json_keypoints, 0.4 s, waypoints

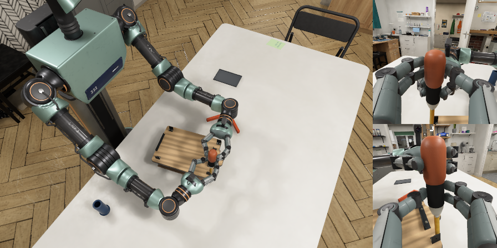R 666 -67 203, 19 98 -2, 98 -19 1, 22, tips 0 -19 144, 12 20 146, -12 20 146. L 667 -56 251, 16 -99 2, -99 -16 1, 27, tips 0 22 145, 12 -22 146, -12 -22 146. Base. Camera 831 -444 1088, -32 46 -83, 86 51 -5
{"right": {"points": [643.2, -184.7, 205.2, 644.8, -62.8, 203.0, 686.4, -70.7, 203.3], "thumb": [0.0, -19.1, 144.5], "index": [11.5, 20.5, 146.2], "middle": [-11.5, 20.3, 146.3]}, "left": {"points": [647.9, 62.3, 247.9, 643.4, -59.9, 250.7, 690.1, -52.5, 250.5], "thumb": [0.0, 22.1, 144.7], "index": [11.5, -22.4, 146.0], "middle": [-11.5, -22.4, 146.0]}, "base": [0.0, 0.0, 0.000]}

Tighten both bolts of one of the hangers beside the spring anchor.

{"right": {"points": [643.6, -185.7, 201.3, 652.4, -65.3, 198.0, 679.6, -70.4, 198.2], "thumb": [0.0, 11.4, 127.4], "index": [11.5, -6.8, 134.5], "middle": [-11.5, -7.1, 134.5]}, "left": {"points": [649.0, 63.0, 244.1, 651.7, -58.1, 246.4, 684.0, -52.9, 246.1], "thumb": [0.0, -11.5, 127.9], "index": [11.5, 2.9, 135.7], "middle": [-11.5, 2.9, 135.6]}, "base": [0.0, 0.1, 0.000]}
